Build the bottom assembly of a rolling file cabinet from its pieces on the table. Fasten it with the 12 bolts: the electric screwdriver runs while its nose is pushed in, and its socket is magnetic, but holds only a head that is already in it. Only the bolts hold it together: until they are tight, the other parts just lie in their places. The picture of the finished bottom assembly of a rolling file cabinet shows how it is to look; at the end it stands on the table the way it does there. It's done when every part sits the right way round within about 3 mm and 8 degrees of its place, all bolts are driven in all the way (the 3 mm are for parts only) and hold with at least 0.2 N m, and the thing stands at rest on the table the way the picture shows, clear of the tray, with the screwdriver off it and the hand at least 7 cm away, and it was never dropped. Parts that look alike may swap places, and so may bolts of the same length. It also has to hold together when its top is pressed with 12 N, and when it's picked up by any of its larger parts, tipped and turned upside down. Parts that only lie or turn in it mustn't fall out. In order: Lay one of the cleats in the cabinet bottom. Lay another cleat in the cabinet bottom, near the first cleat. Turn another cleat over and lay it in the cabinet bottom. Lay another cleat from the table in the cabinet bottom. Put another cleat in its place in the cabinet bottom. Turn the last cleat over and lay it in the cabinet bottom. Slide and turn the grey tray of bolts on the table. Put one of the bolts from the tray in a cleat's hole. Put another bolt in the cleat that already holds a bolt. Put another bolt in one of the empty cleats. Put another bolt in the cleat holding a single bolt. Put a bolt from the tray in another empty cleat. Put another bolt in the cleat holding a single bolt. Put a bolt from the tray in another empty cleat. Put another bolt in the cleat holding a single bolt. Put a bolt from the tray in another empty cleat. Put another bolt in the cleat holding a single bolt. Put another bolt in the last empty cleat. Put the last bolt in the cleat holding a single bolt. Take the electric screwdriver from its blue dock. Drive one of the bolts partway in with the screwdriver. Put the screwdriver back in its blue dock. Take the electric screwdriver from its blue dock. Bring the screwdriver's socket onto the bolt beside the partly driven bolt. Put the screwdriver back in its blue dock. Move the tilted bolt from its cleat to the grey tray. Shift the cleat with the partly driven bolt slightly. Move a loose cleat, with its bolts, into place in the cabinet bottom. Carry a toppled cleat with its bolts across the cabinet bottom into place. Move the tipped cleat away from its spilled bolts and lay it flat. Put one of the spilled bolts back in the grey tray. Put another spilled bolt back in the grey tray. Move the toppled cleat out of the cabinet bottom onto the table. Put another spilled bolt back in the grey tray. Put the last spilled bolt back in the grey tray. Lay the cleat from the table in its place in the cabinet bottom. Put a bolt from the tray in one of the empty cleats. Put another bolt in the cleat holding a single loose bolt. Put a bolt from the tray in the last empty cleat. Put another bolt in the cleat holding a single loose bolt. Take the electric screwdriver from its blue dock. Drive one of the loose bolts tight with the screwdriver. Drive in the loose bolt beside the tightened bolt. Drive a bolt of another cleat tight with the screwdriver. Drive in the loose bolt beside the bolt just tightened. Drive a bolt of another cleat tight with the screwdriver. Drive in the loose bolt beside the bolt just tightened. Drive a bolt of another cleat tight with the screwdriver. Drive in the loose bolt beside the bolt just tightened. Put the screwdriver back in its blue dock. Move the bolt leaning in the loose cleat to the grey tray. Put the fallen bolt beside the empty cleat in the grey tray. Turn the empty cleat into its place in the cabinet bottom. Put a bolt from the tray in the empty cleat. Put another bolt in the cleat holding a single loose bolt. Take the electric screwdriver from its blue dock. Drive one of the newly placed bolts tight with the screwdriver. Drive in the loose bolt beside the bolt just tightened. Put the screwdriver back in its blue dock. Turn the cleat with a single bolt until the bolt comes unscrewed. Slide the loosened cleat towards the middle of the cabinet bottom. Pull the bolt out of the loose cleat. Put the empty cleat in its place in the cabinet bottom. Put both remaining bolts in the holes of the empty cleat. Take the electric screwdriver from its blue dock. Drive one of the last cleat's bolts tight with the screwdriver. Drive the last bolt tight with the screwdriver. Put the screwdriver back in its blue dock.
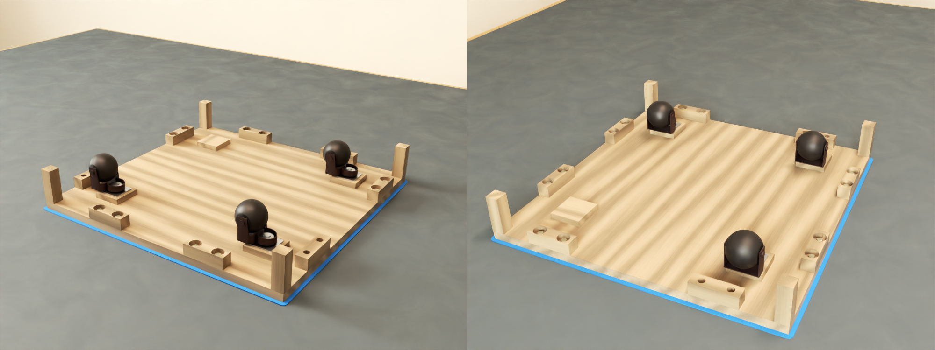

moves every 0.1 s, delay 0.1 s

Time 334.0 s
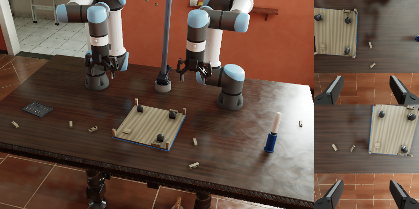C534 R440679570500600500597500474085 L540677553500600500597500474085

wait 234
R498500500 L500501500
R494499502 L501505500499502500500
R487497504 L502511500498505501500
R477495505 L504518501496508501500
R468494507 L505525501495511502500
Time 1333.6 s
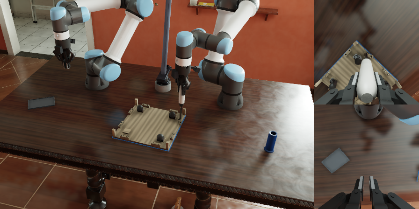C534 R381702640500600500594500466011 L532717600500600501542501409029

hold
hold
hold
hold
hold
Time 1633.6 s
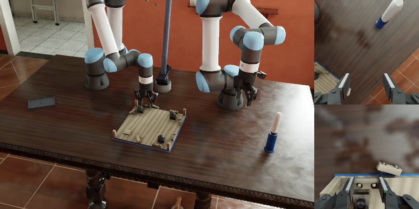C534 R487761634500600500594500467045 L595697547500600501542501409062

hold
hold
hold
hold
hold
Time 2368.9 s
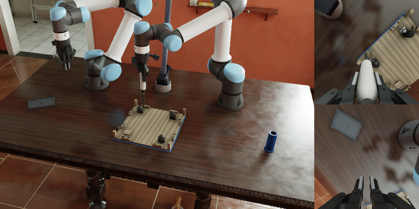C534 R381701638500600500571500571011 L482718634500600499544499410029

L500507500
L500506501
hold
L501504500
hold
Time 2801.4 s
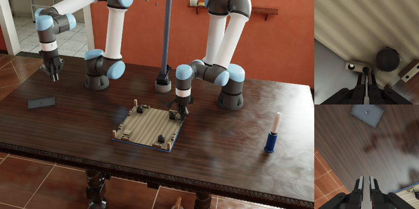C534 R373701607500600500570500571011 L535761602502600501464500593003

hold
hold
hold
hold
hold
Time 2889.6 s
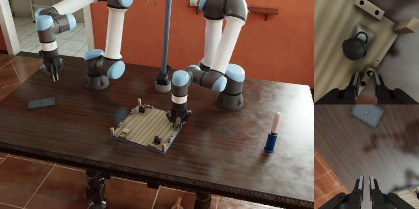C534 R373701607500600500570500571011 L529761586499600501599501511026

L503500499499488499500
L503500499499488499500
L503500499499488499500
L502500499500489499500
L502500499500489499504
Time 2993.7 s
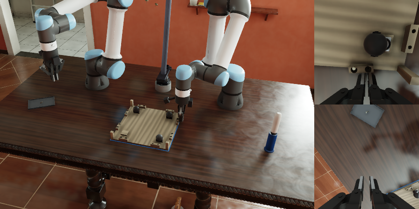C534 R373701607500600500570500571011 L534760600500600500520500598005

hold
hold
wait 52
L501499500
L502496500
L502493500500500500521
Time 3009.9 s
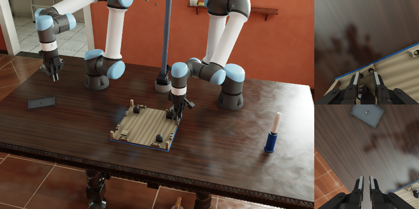C534 R373701607500600500570500571011 L529756598501600500423501436025

L500500500500540501500
L500500500500540500500
L500500500500534500500
L500500500500526500500
L500500500500514500500
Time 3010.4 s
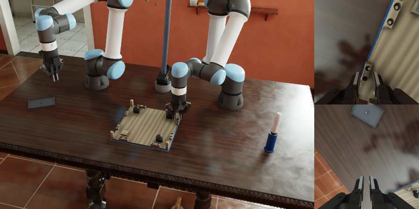C534 R373701607500600500570500571011 L529756598501600500400501501025

hold
hold
hold
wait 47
L500501500
L500503500
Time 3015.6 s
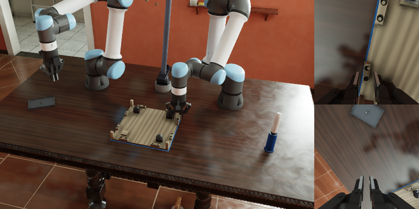C534 R373701607500600500570500571011 L529756598501600500400501508025

L500505500
L500508500
L500510500
L500508500
L500505500
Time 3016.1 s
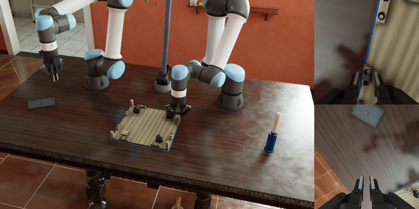C534 R373701607500600500570500571011 L529760598501600501400501508026

L500502500
hold
L500500500
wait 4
L500500500500498500492
L500500500500493500500
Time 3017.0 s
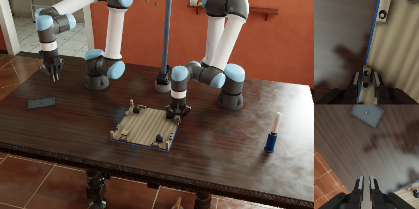C534 R373701607500600500570500571011 L529760598501600500400501507024

L500500500500487500500
L499500501500481500500
L499500501500479500500
L498499501500482500500
L498499501500483500500
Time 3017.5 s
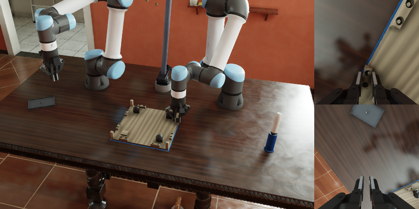C534 R373701607500600500570500571011 L528760598501600500403501476017

L499500500500484500500
L499501500500484500500
L499500500500484500500
L499500500500485500500
L498500500500485500500
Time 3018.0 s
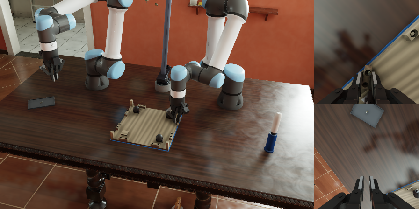C534 R373701607500600500570500571011 L528760598500600500415500448018

L498500500500484500500
L499500500500484500500
L499500500500484500500
L498500500500484500500
L498500500500484500500
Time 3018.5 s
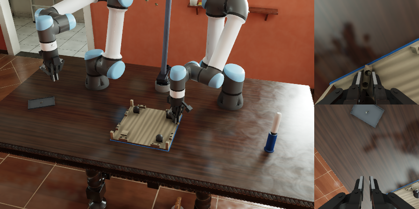C534 R373701607500600500570500571011 L527760598500600500434500425018

L498500500500485500500
L499500499500485500500
L499500499500484500500
L499500499500484500500
L498500499500484500500
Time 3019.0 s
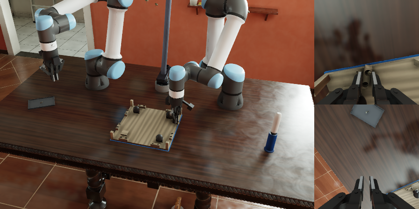C534 R373701607500600500570500571011 L526760597501600500459500409018

L498500499500484500500
L499500499500484500500
L499500499500484500500
L499500499501485500500
L499500499500485500500
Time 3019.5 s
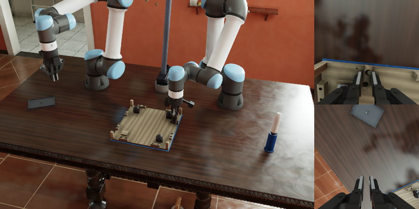C534 R373701607500600500570500571011 L525760597501600500488500401018

L499500499500484500500
L499500499500484500500
L499500499500484500500
L500500499500484500500
L500500499500484500500
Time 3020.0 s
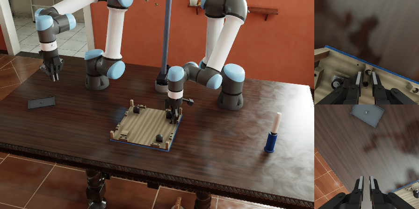C534 R373701607500600500570500571011 L525760596501600500518500402019

L498500498500484501500
L495500497500483501500
L494500496499482500500
L492500495499481500500
L499500500500505500500
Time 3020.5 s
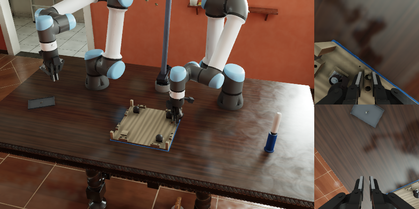C534 R373701607500600500570500571011 L527760596500600502543502410018

L499501500
hold
hold
R500500500 L500500500
hold
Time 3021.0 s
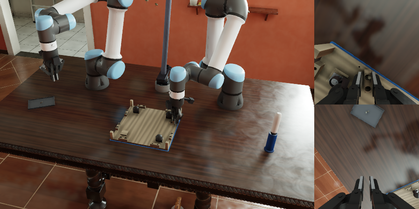C534 R373701607500600500570500571011 L526760596500600502534501406018

hold
hold
hold
hold
hold
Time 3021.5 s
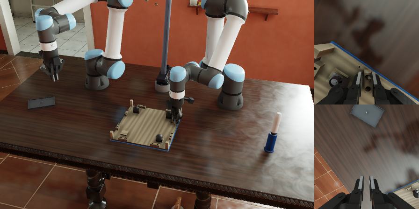C534 R373701607500600500570500571011 L526760596500600502534501406018

hold
hold
hold
hold
hold
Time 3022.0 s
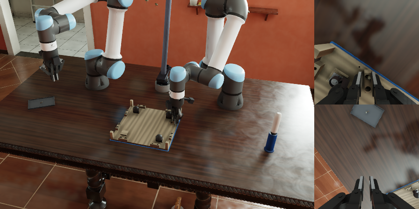C534 R373701607500600500570500571011 L526760596500600502534501406018

hold
hold
hold
hold
hold
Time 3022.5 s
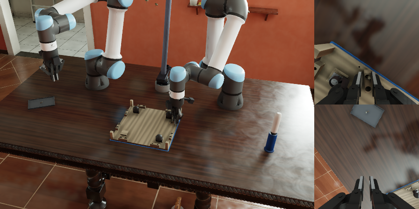C534 R373701607500600500570500571011 L526760596500600502534501406018

hold
hold
hold
hold
hold
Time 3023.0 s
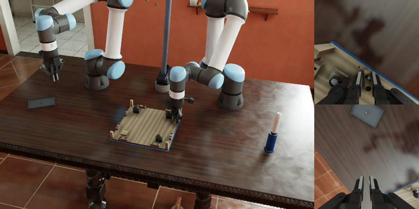C534 R373701607500600500570500571011 L526760596500600502534501406018

hold
hold
hold
hold
hold
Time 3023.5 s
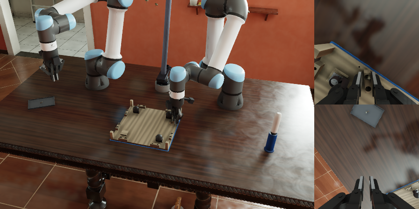C534 R373701607500600500570500571011 L526760596500600502534501406018

hold
hold
hold
hold
hold
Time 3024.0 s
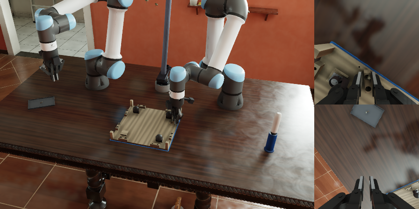C534 R373701607500600500570500571011 L526760596500600502534501406018

hold
hold
hold
hold
hold
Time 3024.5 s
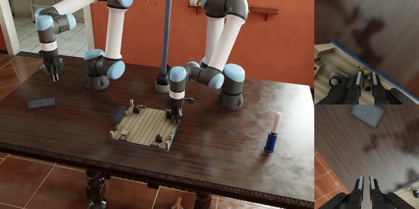C534 R373701607500600500570500571011 L526760596500600502534501406018

hold
hold
hold
hold
hold
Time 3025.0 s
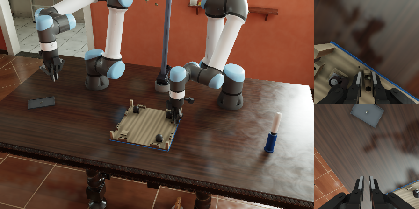C534 R373701607500600500570500571011 L526760596500600502534501406018

hold
hold
hold
hold
hold
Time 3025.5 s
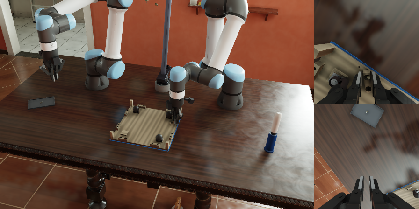C534 R373701607500600500570500571011 L526760596500600501534501406018

hold
hold
hold
hold
hold
L499500499502500501500
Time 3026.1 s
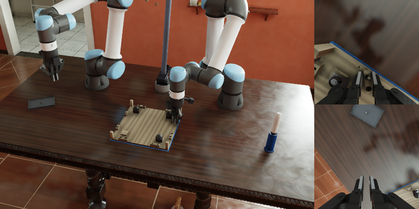C534 R373701607500600500570500571011 L526760596500600501534501406018

L499499499504500503500
L499499499504500504500
L499500499504500503500
L499500499504500503500
L499500498504500503500
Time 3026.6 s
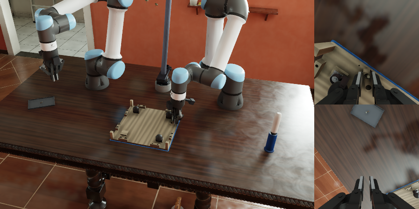C534 R373701607500600500570500571011 L526760596495600508534509406018

L499500498504500503500
L499500499504500503500
L499500499504500503500
L499500499504499503500
L499500499503495501500
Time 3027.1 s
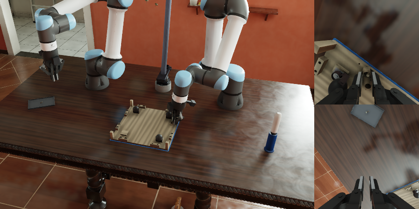C534 R373701607500600500570500571011 L525760595490598515533518407017

L500500500502492499500
L500500500501490498500
L500500500501490498500
L500500500501490498500
L500500499501489498500
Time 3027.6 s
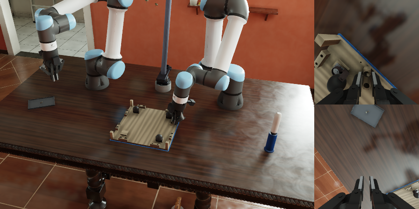C534 R373701607500600500570500571011 L525760595489598517548520415017

L500500499502487498500
L500500499502485498500
L500500498502485498500
L500499498502485497500
L501500498502485497500
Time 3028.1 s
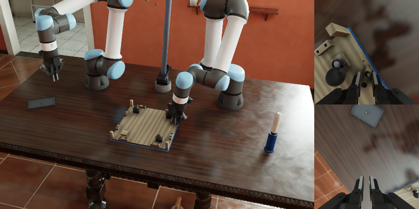C534 R373701607500600500570500571011 L525760595489598517569520430021

L501500498501484497500
L501500497501484497500
L501500497502483497500
L501500496502483497500
L502500496501482497500
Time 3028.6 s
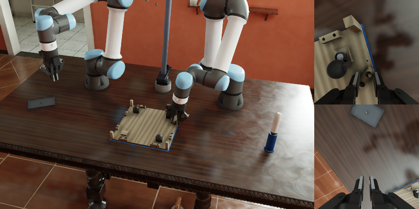C534 R373701607500600500570500571011 L525760595489598518585519452029

L502500496501481497500
L502500495502481496500
L502500493501481496500
L502500492500481497500
L502500493500481497500
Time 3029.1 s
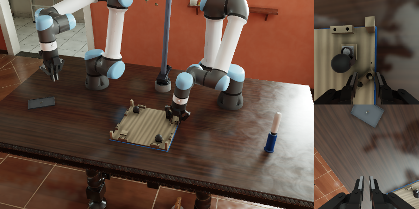C534 R373701607500600500570500571011 L526760595489598519596515478035

L503500491500481497500
L503500490500481497500
L504500489500480496500
L504501492500480497500
L504501493500481497500
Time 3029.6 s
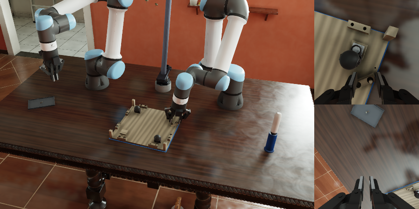C534 R373701607500600500570500571011 L525760594488597519599510508037

L504501494500483496500
L503501494500485496500
L503501494499490497500
hold
hold
